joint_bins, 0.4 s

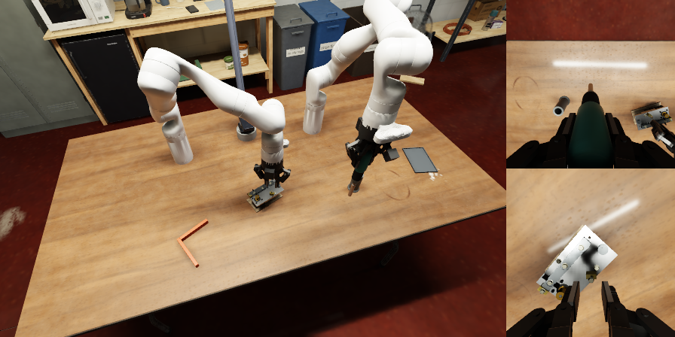R joints 13 46 -50 92 38 61 77, 420 0 129, -1 0 -100, 49 87 -1, 27. L joints -10 34 -42 62 23 90 153, 572 230 333, 1 0 -100, 0 -100 0, 35. Camera 1001 -186 923, -64 13 -76, 26 96 -5

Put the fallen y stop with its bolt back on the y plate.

128 129 129 129 129 127 127 80 128 128 128 128 128 128 128 77
